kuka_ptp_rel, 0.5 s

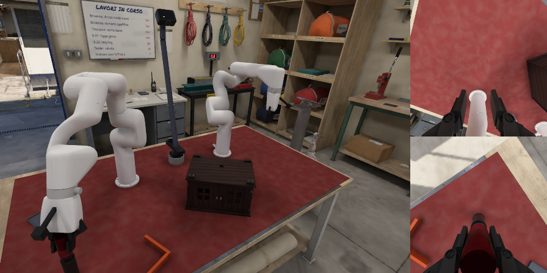R joints -38 6 4 127 -1 28 1, 509 -630 173, 28 -19 -94, -56 -83 0, 36. L joints 23 -51 -32 133 -24 93 30, 301 468 330, 1 -1 -100, 50 -87 1, 40. Camera 1111 -556 762, -74 52 -42, 55 83 5

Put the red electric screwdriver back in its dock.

R: GRIP(26.7)
L: PTP_REL {A1 -0.11, A2 -0.10, A3 -0.09, A4 -0.06, A5 -0.10, A6 0.12, A7 -0.21}
